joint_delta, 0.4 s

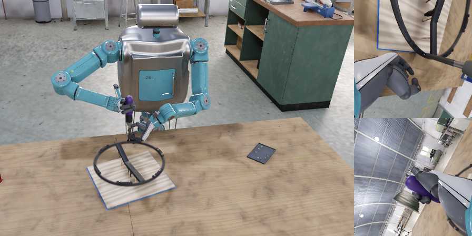R joints 65 61 -84 126 119 53 44, 536 -155 306, 45 80 40, 87 -49 0, 0, tips 65 96 78, 21 30 77, 5 27 64. L joints 47 -1 -53 84 60 -62 115, 441 -204 95, -28 -96 -3, -36 7 93, 4, tips 18 -33 106, 18 -61 108, 6 -43 74. Torso joints 238. Base. Camera 1921 -369 1093, -82 23 -52, 24 97 5

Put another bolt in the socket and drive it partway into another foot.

R498500500496497497503500t499499502i501501488m501505493 L500500500500500500500499t500500500i501500500m500500500 B500500500
